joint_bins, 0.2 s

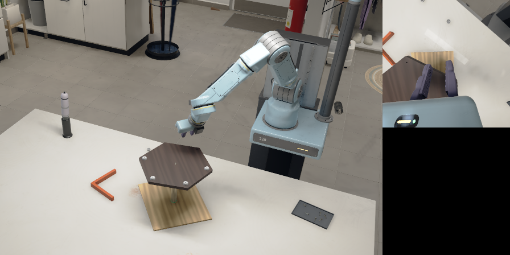R joints 5 40 -34 106 -19 50 -90, 438 -305 241, -29 -32 -90, -74 67 0, 28. Torso joints 586. Base. Camera 1855 178 1266, -79 -27 -56, -36 93 6

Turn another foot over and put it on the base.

139 139 125 126 124 115 128 99 128 128 128 128
